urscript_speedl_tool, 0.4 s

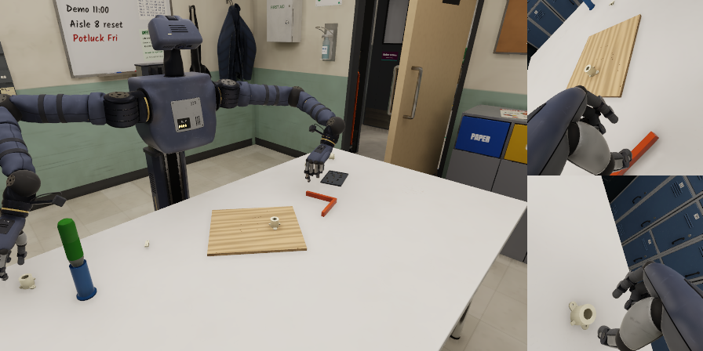R -656 556 663, -16 99 0, -1 0 -100, 27, tips 15 18 124, 15 76 125, 7 44 74, -10 40 66, -21 39 60. L 199 531 1176, 0 100 -1, 73 0 69, 25, tips 15 -19 124, 15 -75 125, 6 -44 75, -10 -40 66, -22 -39 59. Camera 624, 0 41 91, 100 0 0

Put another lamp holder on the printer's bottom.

speedl(in_tool([0.041, -0.018, 0.075, -0.01, 0.30, 0.01]), a=5) # right
rq_move(183) # right
set_thumb([0.000, 0.000, 0.000]) # right
set_index([0.000, 0.000, 0.000]) # right
set_middle([0.000, 0.000, 0.000]) # right
set_ring([0.000, 0.000, 0.000]) # right
set_little([0.000, 0.000, 0.000]) # right
speedl(in_tool([0.001, 0.001, 0.001, 0.00, 0.00, 0.00]), a=5) # left
rq_move(188) # left
set_thumb([0.000, 0.000, 0.000]) # left
set_index([0.000, 0.000, 0.000]) # left
set_middle([0.000, 0.000, 0.000]) # left
set_ring([0.000, 0.000, 0.000]) # left
set_little([0.000, 0.000, 0.000]) # left
